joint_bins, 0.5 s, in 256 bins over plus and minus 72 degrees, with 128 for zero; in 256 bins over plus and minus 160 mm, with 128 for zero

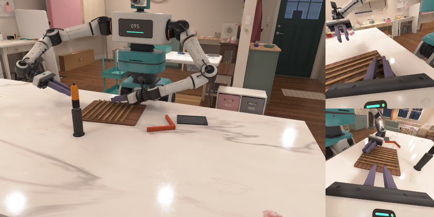R joints 70 54 -96 63 -26 83 -114, 450 -230 97, -22 87 -44, 97 24 0, 25. L joints 37 41 -80 102 -51 35 -94, 298 -58 35, -17 -94 -30, -98 17 1, 20. Torso joints 340. Base. Camera 1454 561 495, -89 -26 -37, -30 95 4

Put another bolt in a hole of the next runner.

128 128 128 128 128 128 128 49 161 158 96 160 104 97 197 16 127 128 128 128
